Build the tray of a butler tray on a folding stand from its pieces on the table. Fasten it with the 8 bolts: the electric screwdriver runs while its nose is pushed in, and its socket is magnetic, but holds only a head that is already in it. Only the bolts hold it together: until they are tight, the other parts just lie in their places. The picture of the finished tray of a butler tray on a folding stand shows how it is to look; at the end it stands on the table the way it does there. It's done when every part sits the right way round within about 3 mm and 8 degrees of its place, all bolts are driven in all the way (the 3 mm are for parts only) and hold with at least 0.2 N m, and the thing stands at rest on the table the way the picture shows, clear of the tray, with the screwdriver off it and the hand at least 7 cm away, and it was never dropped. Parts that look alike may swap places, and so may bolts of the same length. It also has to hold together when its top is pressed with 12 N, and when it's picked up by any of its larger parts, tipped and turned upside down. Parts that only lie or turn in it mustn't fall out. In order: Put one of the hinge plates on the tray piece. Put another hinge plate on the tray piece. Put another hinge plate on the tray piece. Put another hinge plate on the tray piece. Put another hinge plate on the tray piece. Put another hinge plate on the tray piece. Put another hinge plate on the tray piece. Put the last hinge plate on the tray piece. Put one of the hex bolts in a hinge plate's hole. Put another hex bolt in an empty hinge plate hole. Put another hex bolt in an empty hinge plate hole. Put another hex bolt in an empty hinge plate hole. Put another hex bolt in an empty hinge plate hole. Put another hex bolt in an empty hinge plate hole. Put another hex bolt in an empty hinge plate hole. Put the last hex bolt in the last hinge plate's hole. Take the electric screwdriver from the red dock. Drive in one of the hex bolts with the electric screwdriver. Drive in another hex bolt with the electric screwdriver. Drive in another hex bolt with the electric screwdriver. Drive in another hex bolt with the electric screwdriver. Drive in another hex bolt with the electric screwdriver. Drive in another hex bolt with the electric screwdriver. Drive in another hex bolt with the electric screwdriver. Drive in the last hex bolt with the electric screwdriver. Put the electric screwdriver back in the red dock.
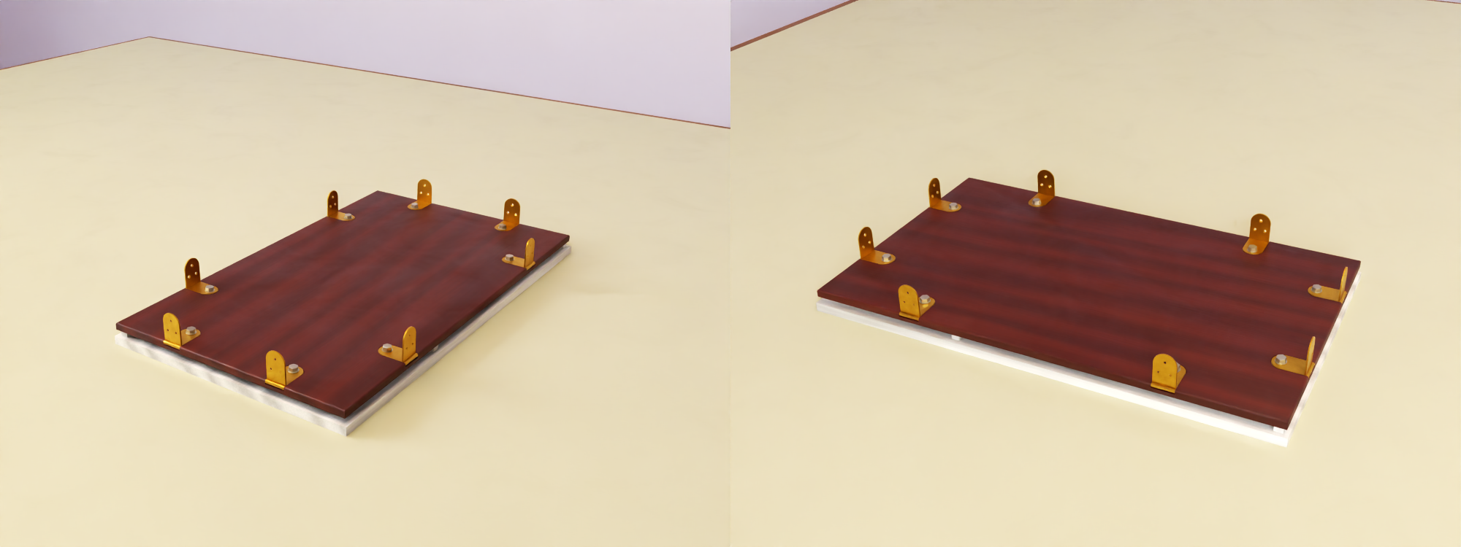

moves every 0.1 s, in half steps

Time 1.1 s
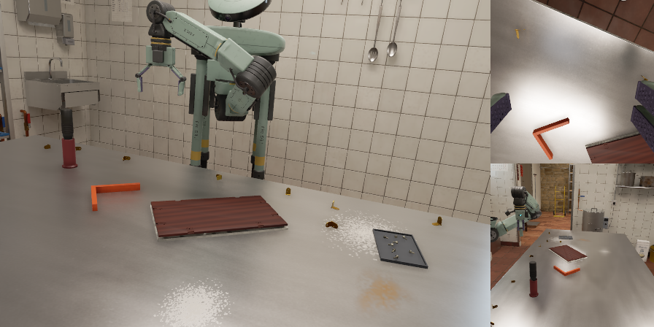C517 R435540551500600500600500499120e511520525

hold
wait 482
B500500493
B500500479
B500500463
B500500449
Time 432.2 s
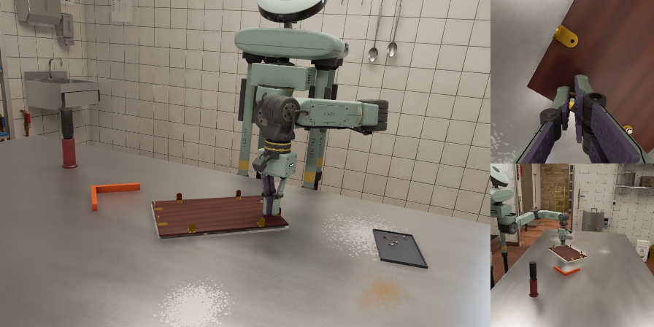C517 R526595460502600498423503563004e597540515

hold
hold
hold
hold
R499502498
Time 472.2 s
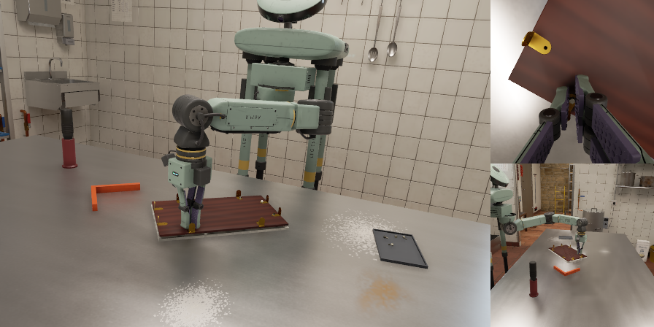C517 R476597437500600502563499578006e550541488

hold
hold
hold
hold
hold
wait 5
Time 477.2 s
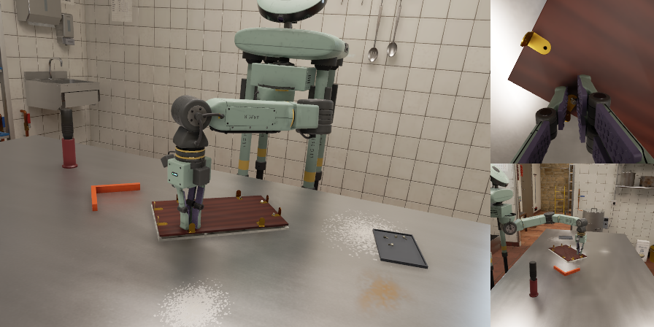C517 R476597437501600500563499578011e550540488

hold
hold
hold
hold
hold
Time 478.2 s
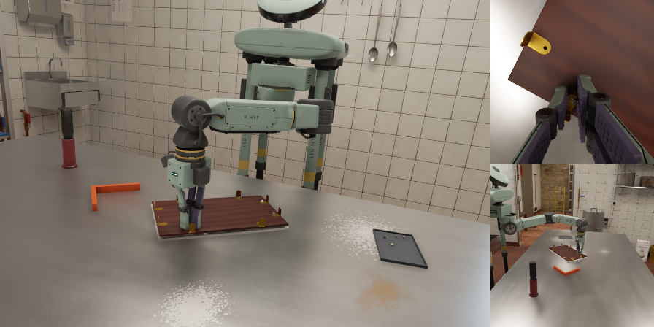C517 R476597437501600500563499578011e550540488

hold
hold
hold
hold
hold
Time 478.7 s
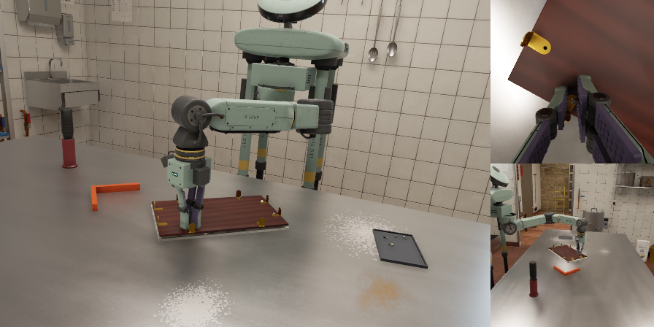C517 R476597437501600500563499578011e550540488

hold
hold
hold
hold
hold
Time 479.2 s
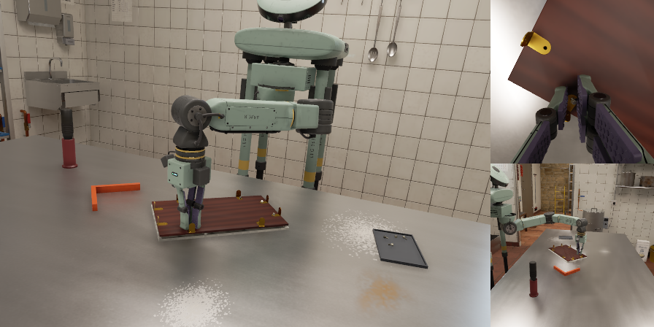C517 R476597437501600500563499578011e550540488

hold
hold
hold
hold
hold
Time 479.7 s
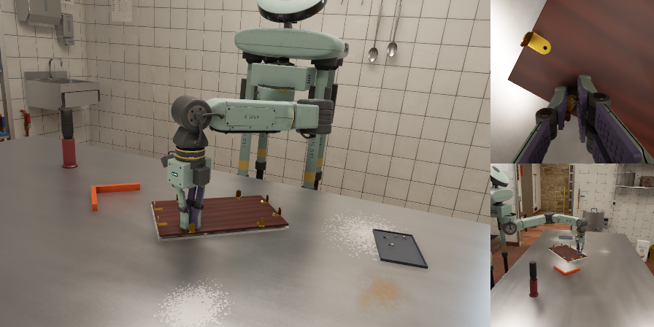C517 R476597437501600500563499578011e550540488

hold
hold
hold
hold
hold
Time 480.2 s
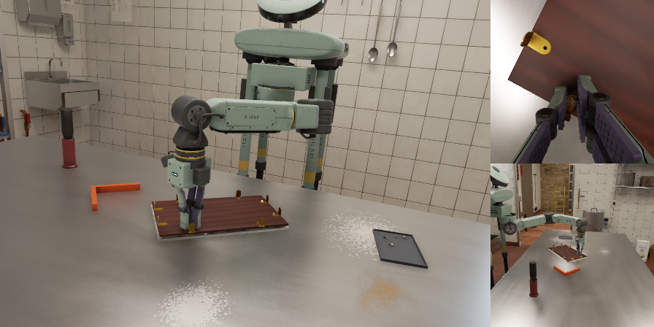C517 R476597437501600500563499578011e550540488

hold
hold
hold
hold
hold
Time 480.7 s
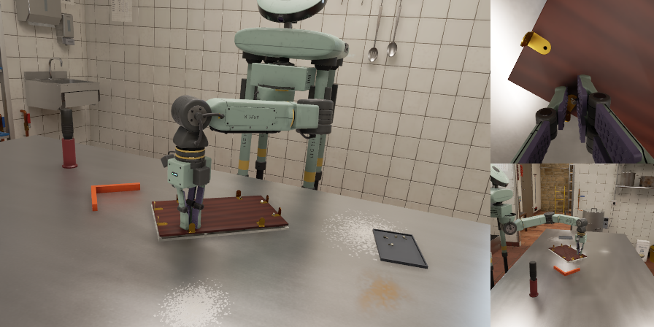C517 R476597437501600500563499578011e550540488

hold
hold
hold
hold
hold
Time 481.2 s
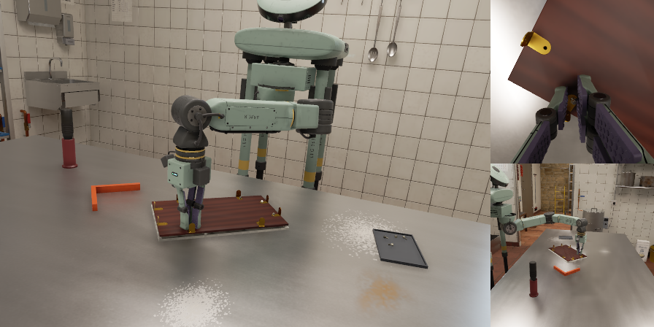C517 R476597437501600500563499578011e550540488

hold
hold
hold
hold
hold
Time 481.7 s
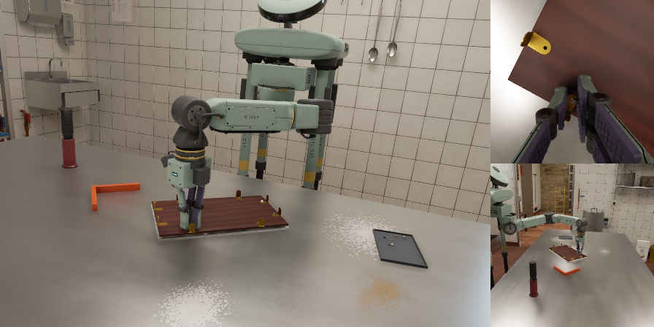C517 R476597437501600500563499578011e550540488

hold
hold
hold
hold
hold
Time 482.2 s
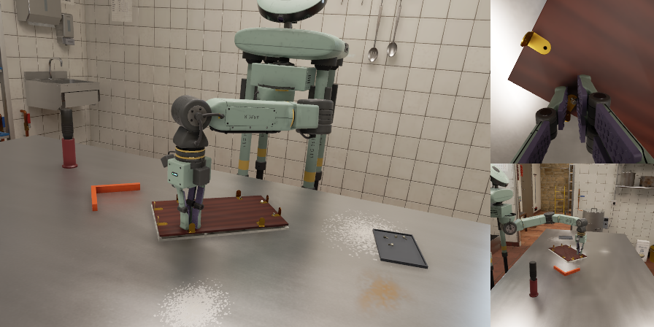C517 R476597437501600500563499578011e550540488

hold
hold
hold
hold
hold
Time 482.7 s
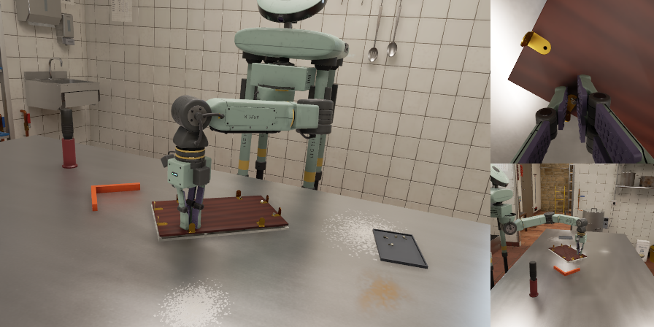C517 R476597437501600500563499578011e550540488

hold
hold
hold
hold
hold
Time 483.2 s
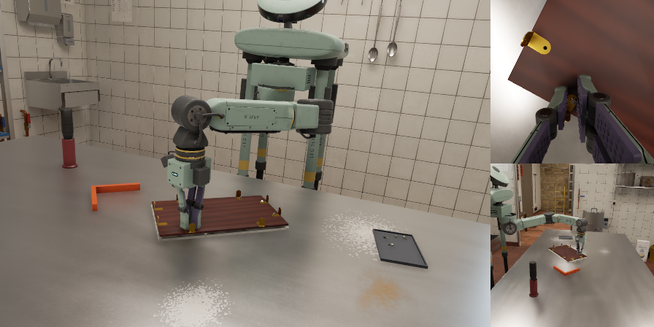C517 R476597437501600500563499578011e550540488

hold
hold
hold
hold
hold
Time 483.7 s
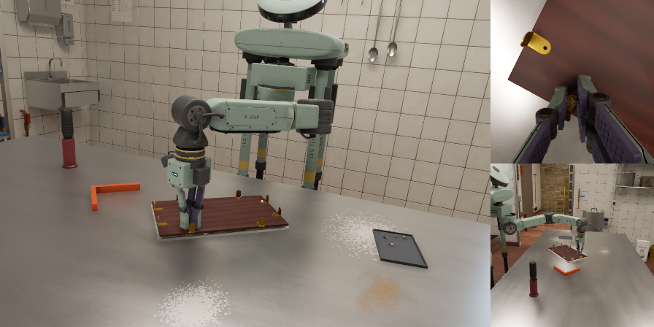C517 R476597437501600500563499578011e550540488

hold
hold
R499500498
hold
hold
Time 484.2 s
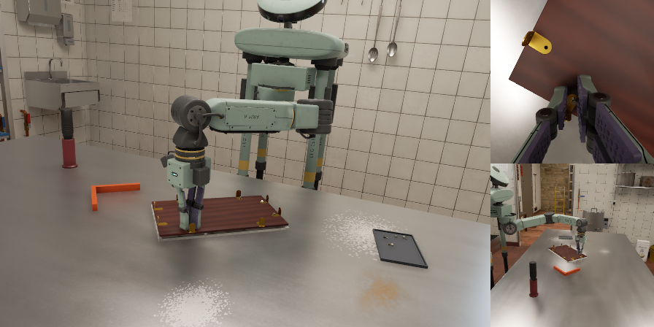C517 R476597437501600500563499578011e550540488

hold
hold
hold
hold
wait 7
R500500500500500500489
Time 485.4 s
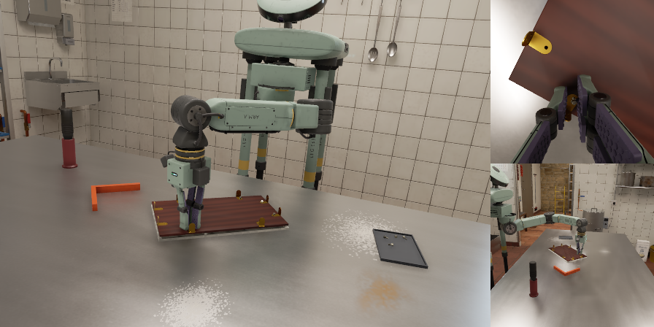C517 R476597437501600500563499578011e550540488

hold
hold
hold
hold
hold
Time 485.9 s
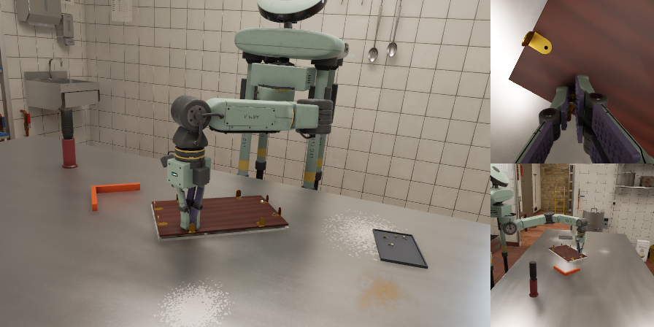C517 R476597437501600500563499578006e550540488

hold
hold
hold
hold
hold
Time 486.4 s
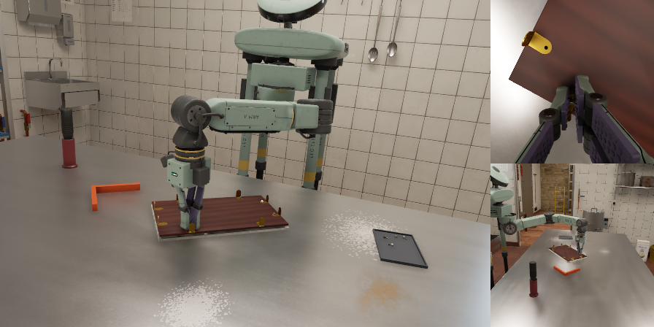C517 R476597437501600500563499578006e550540488

hold
hold
hold
hold
hold
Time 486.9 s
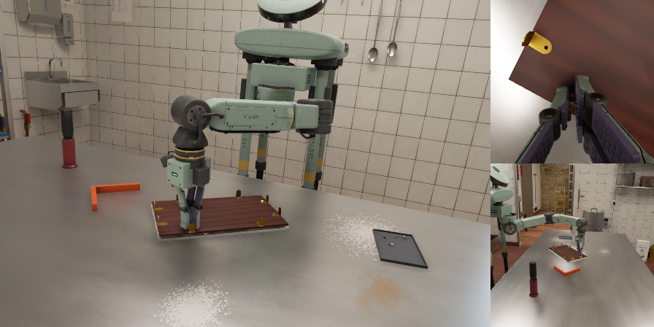C517 R476597437501600500563499578006e550540488

hold
hold
hold
hold
hold
R500500500500500500514
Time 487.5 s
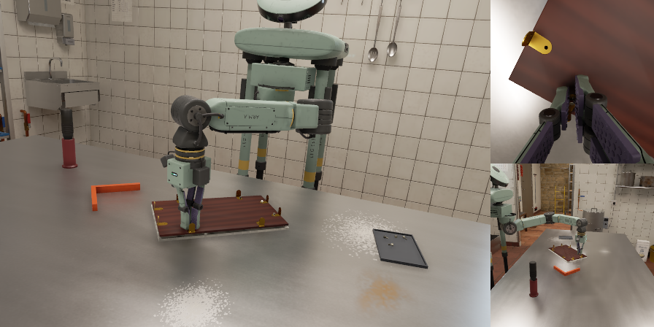C517 R476597437501600500563499578006e550540488

R500500500500500500506
hold
hold
hold
hold
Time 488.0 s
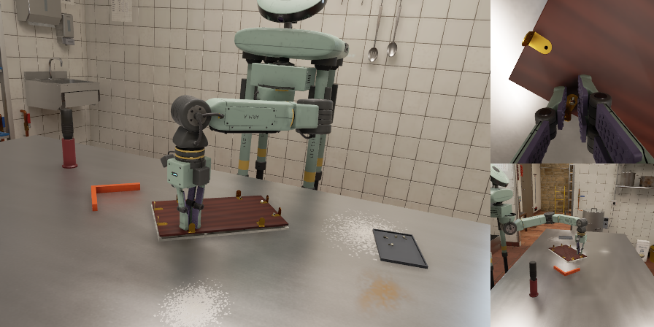C517 R476597437501600500563499578012e550540488

hold
hold
hold
hold
hold
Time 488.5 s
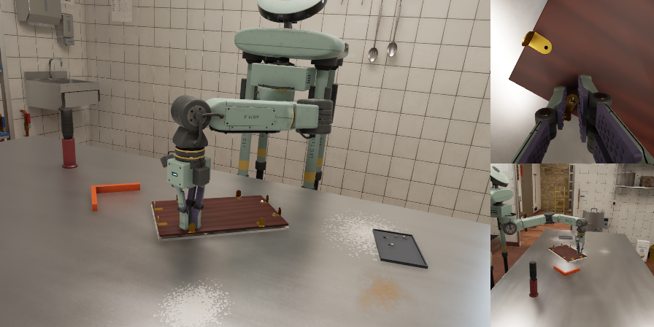C517 R476597437501600500563499578012e550540488

hold
hold
hold
hold
hold
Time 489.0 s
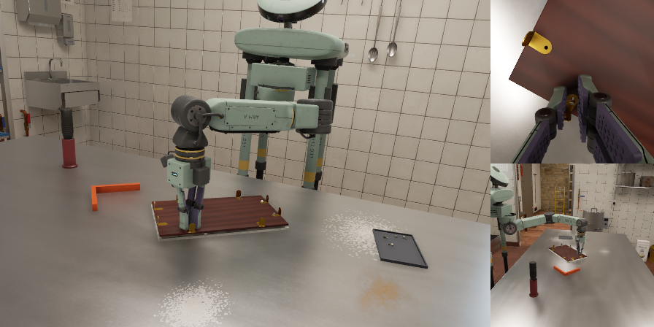C517 R476597437501600500563499578012e550540488

hold
hold
hold
hold
hold
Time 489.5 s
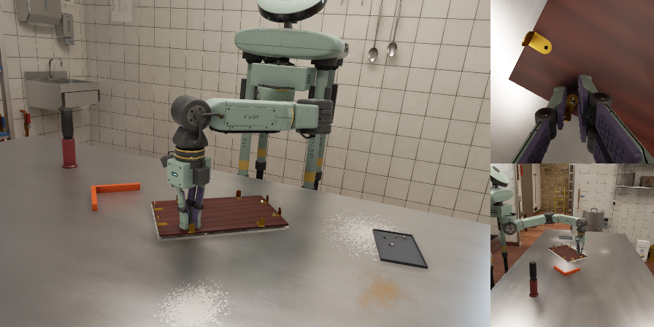C517 R476597437501600500563499578012e550540488

hold
hold
hold
hold
hold
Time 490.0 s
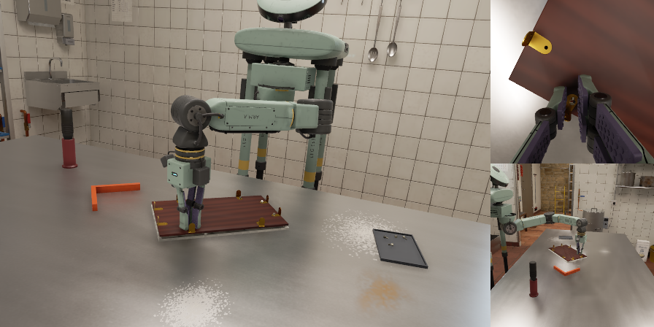C517 R476597437501600500563499578012e550540488

hold
hold
hold
hold
hold
